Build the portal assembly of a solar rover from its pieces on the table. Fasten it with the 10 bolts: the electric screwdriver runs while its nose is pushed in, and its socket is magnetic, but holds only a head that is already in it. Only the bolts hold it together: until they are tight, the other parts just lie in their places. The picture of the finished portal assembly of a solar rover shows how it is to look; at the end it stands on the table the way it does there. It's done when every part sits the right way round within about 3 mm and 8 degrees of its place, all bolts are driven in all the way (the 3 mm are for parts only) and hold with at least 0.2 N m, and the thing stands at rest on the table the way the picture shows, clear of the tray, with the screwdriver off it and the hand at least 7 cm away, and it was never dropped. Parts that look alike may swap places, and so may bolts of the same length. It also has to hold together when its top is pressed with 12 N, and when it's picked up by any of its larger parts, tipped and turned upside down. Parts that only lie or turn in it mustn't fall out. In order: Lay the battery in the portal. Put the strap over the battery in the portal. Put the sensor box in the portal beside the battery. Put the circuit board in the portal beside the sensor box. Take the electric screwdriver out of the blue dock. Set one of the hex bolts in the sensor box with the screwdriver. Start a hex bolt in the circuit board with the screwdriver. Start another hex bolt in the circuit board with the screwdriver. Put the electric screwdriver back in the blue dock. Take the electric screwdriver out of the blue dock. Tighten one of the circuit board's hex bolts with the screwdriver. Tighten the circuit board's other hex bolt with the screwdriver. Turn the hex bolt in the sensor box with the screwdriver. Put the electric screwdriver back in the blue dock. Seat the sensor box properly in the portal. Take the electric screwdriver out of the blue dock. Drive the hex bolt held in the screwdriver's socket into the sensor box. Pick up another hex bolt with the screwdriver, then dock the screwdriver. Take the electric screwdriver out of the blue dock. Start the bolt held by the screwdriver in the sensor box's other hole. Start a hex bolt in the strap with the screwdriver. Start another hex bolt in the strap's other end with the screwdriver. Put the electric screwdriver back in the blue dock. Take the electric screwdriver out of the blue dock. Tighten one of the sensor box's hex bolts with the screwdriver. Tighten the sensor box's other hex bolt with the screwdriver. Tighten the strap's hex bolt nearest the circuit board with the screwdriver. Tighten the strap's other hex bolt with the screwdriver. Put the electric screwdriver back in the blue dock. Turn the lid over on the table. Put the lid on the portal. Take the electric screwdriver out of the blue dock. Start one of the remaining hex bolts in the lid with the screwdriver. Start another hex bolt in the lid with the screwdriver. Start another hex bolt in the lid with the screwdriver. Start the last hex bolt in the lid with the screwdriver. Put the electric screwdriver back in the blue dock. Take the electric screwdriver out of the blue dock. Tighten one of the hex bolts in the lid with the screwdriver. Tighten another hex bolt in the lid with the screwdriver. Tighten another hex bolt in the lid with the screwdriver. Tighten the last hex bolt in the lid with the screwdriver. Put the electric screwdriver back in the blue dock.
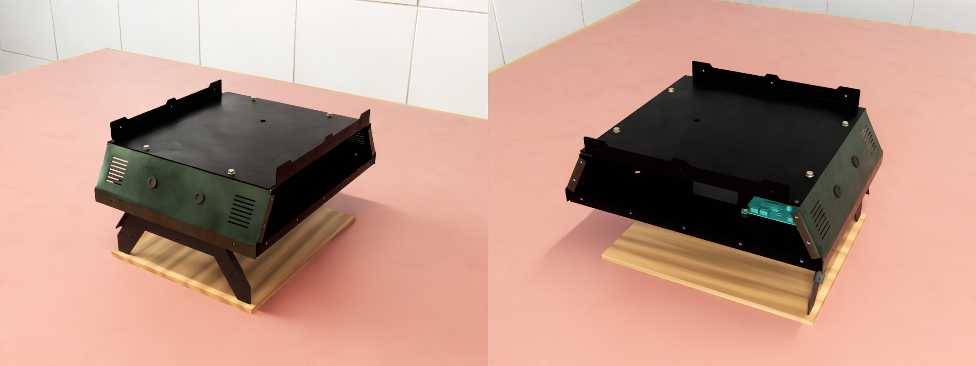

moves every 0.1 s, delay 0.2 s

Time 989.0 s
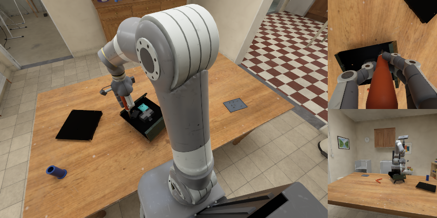C553 R453643370500600501440499580018t500478675i530507678m500519677r470594676e506529299

R497500501500471500500
R498500501500471500500
R498500500500471500500
R498500500501472501500
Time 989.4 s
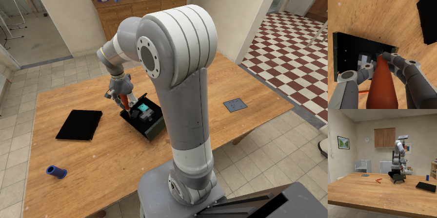C553 R451643371500600500411500546018t500478675i530507677m500519677r470594676e506530301

R498500500501472501500
R497500500500471500500
R497500500500471500500
R497499500500471500500
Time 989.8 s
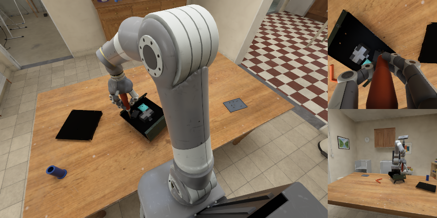C553 R450643370499600500400499502018t500478675i530507677m500519677r470594676e507530302

R498499499500472500500
R498499499500472500500
R497499499500471500500
R497498499500471501500
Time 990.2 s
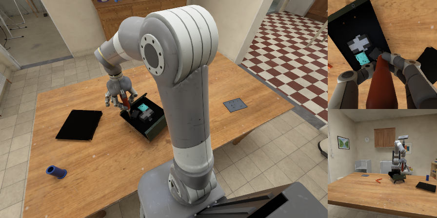C553 R449643370500600499409500458018t500478675i530507677m500519677r470594676e507530303

R499498498500472501500
R499499498501472500500
R499499498501471500500
R499499498500472500500
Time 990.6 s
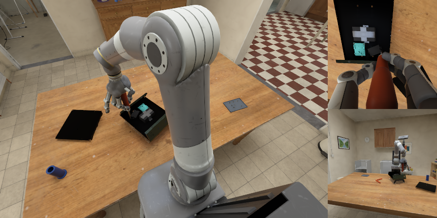C553 R448643369500600499436499423018t500478675i530507678m500519677r470594676e508530303

R500499498500477500500
R500499498500482500500
R500499498500486501500
R500499499500491501500
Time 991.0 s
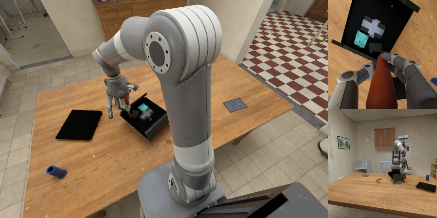C553 R448643368501600499473500404018t500478675i530507678m500519677r470594676e509530304

hold
hold
R500499500500500500500
hold
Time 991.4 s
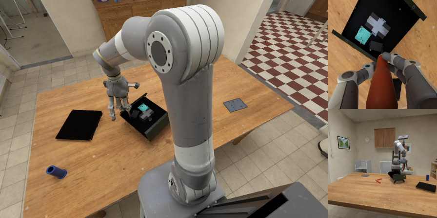C553 R448643367500600499487499401018t500478675i530507678m500519677r470594676e510530303

hold
hold
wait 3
R500498500
R500496499
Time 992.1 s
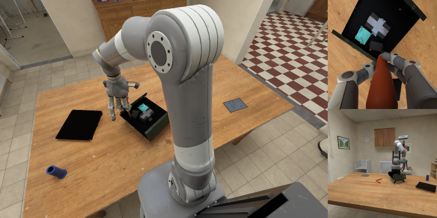C553 R448643367500600499487499401018t500478675i530507678m500519677r470594676e510530304

R499493499
R499491500
R500489500
R501484501
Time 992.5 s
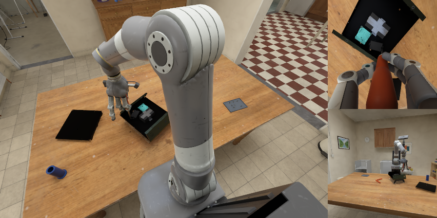C553 R448642367500600499487499401018t500478675i530507678m500519677r470594676e510530303

R500481500
R500485500
R500491500
R500495500
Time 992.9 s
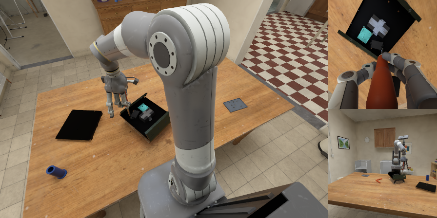C553 R448636367500600499487499401018t500478675i530507678m500519677r470594676e511529301

hold
hold
hold
hold
hold
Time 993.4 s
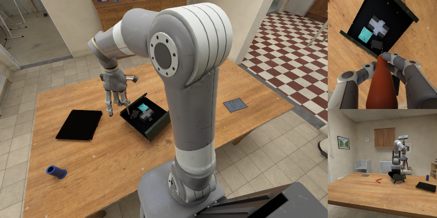C553 R448634367500600499487499401018t500478675i530507678m500519677r470594676e511529300

hold
hold
hold
hold
hold
hold
hold
hold
hold
hold
hold
hold
hold
hold
hold
hold
hold
hold
hold
hold
hold
hold
hold
hold
hold
hold
hold
Ri500488495
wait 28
Ri500488494
hold
hold
hold
hold
hold
hold
hold
R501499500500505500500
R501500501500512500500
R500500501500519500500
R500501502500526500500
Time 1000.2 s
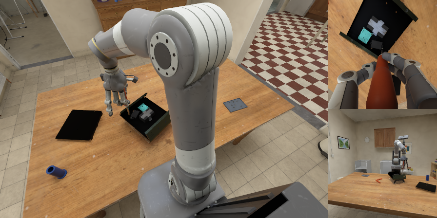C553 R448634367500600499482499402018t500478675i530507678m500519677r470594676e511529300

R501502502500533500500
R502502502500539499500
R503502503500542499500
R503502503500542500500
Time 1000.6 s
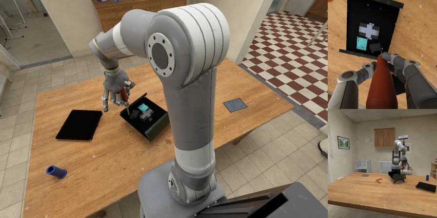C553 R448635368500600499441499419018t500478675i530507678m500519677r470594676e510529300

R503503502500542500500
R503503501500542500500
R504502501500542500500
R505501501500542500500
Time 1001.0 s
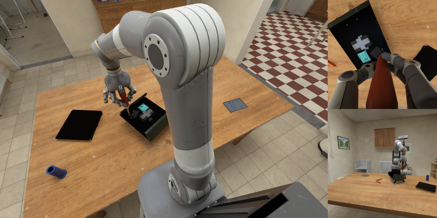C553 R449636370500600499404500473018t500478675i530507678m500519677r470594676e509529300

R504501500500542500500
R503502499500542500500
R504502498500542500500
R505501497500543500500
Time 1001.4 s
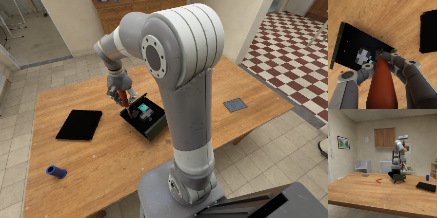C553 R451638371499600500407499537018t500478675i530507678m500519677r470594676e508529300

R503501497500542500500
R502501498500542500500
R502502497500542500500
R503502496500542500500
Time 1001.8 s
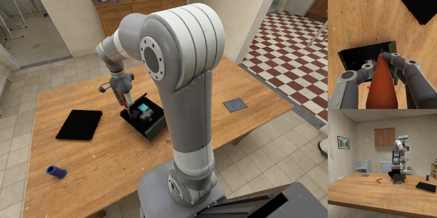C553 R453639370500600500450500586018t500478675i530507678m500519677r470594676e508529298

R502502496500542500500
R501502496500542500500
R499502496500542500500
R499502496500543500500
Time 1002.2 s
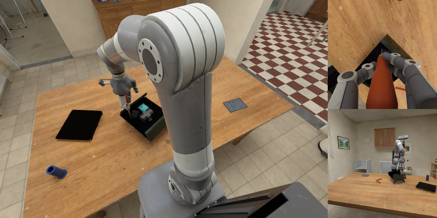C553 R454640368500600501513499599018t500478675i530507678m500519677r470594676e507529297

R498501497500542500500
R498499497500542500500
R498498497500542500500
R497499497501542500500
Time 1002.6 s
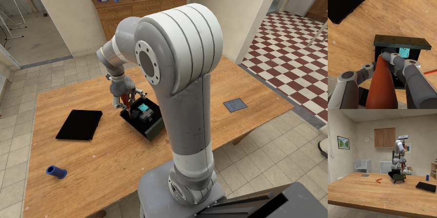C553 R454641366501600500571499570018t500478675i530507678m500519677r470594676e506529296

R496499498501542500500
R496499498500543500500
R496498499500542501500
R497498501500541500500
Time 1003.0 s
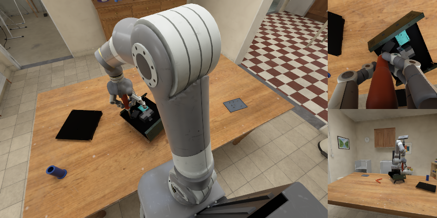C553 R452641365501600500600499503018t500478675i530507678m500519677r470594676e505528295

R497499501500537500500
R498500501500531500500
R498499501500523500500
R499498501501516500500
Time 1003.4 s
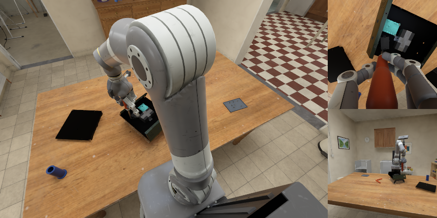C553 R451641365501600500589499453018t500478675i530507678m500519677r470594676e504529294

R499499500501509500500
hold
hold
hold
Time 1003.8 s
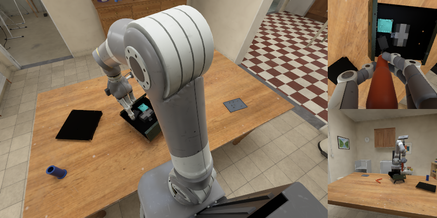C553 R450641365500600500576500436018t500478675i530507678m500519677r470594676e503529294

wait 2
R501500500
R501501500
R501501500
hold
R500499500
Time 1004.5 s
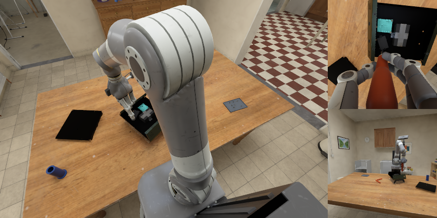C553 R450642365500600500577500436018t500478675i530507678m500519677r470594676e503529294

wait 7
R500500500
R500501500
R500502500
R500503500
hold
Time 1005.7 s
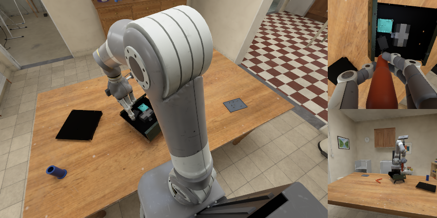C553 R450642365500600500577500436018t500478675i530507678m500519677r470594676e503529294

hold
hold
hold
hold
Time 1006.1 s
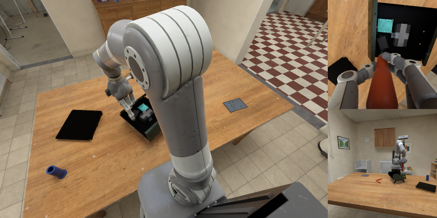C553 R450642365500600501577500436018t500478675i530507677m500519677r470594676e503529295

hold
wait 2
R501501499499498500500
R501501499499494500500
R501501499500489500500
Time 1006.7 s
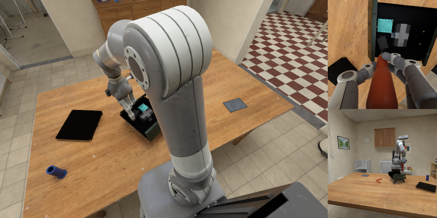C553 R450643365500600500577500436018t500478675i530507677m500519677r470594676e503529295

R501501499500484500500
R502501499500479500500
R503501499500474500500
R503501499500472500500
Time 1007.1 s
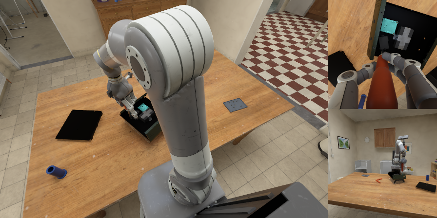C553 R451643365500600500588500453018t500478675i530507677m500519677r470594676e503529295

R503501500500472500500
R502501500499472500500
R502501500499472500500
R502501501500472500500
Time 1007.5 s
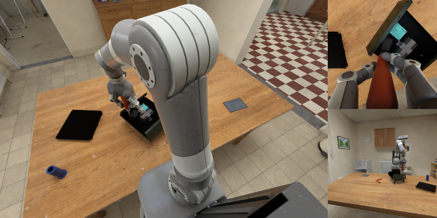C553 R452643365500600501600500494018t500478675i530507677m500519677r470594676e505529295

R502501500500472500500
R502501501500472500500
R502501501500472500500
R502501501500472500500
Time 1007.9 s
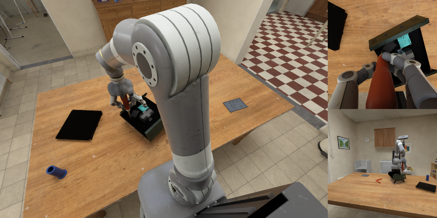C553 R453643365500600501593499537018t500478675i530507677m500519677r470594676e505529295

R502501502500472500500
R502501503499472500500
R501501503499472500500
R501501503500472500500
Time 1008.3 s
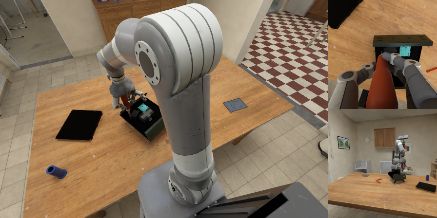C553 R454643366500600501568499573018t500478675i530507677m500519677r470594676e506529296

R501501502500472500500
R501499503500472500500
R500499503500472500500
R500499503500472500500
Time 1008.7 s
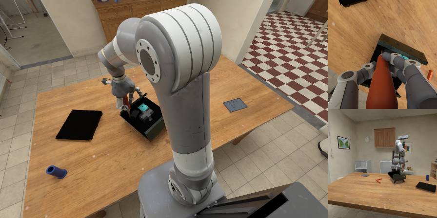C553 R454643368500600501530499595018t500478675i530507677m500519677r470594676e507529297

R500499503500472500500
R500499502500472500500
R500499502500472500500
R499499502500472500500
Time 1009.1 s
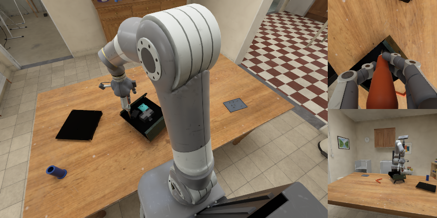C553 R454643369500600500486500599018t500478675i530507677m500519677r470594676e507529298

R499499503500472500500
R499499503500472500500
R499499502500472500500
R498499501500473500500
